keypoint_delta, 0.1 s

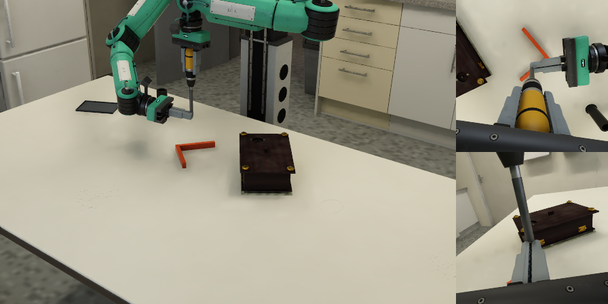R -118 725 1683, 95 10 -29, -29 0 -96, 2. L -108 571 1681, -2 100 -1, -80 -1 60, 30. Base. Camera 860, 0 45 89, 100 -1 0

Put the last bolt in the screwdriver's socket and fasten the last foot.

R500499500499497496502497505 L500503501509501492493500504 B500500500
